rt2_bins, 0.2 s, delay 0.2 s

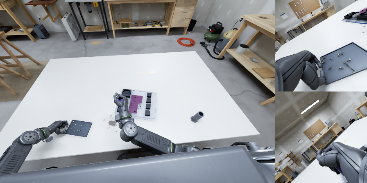R 426 93 1006, 65 76 -7, 76 -65 5, 0, tips 31 55 85, 17 31 58, 5 29 60, -7 24 58, -19 25 59. L 355 441 778, -1 -24 -97, -100 7 -1, 3, tips 14 -28 90, 15 -51 92, 5 -36 62, -8 -34 55, -18 -33 50. Base. Head -6 54. Camera 125 -5 1452, 58 -6 -81, -10 -99 0

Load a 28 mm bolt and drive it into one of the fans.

0 128 128 128 128 128 128 255 128 128 128 128 128 128 128 128 128 128 128 128 128 128 128 128 125 124 128 128 127 247 128 128 128 128 128 128 128 128 128 128 128 128 128 128 128 128 128 128 128 128
